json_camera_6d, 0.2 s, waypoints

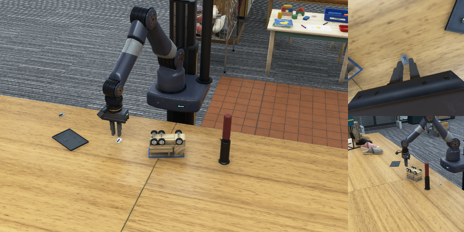R -255 75 1920, -1 85 53, -96 -16 25, 18. Base. Camera 1120, 1 -85 -53
{"arm": {"position": [-0.255, 0.075, 1.920], "rotation": [-0.295, 0.504, -0.812, -0.956, -0.161, 0.247], "gripper": 0.018}, "base": [0.000, 0.000, 0.000]}

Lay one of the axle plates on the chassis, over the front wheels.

{"arm": {"position": [-0.254, 0.080, 1.924], "rotation": [-0.295, 0.503, -0.813, -0.955, -0.162, 0.247], "gripper": 0.018}, "base": [0.000, 0.000, 0.000]}
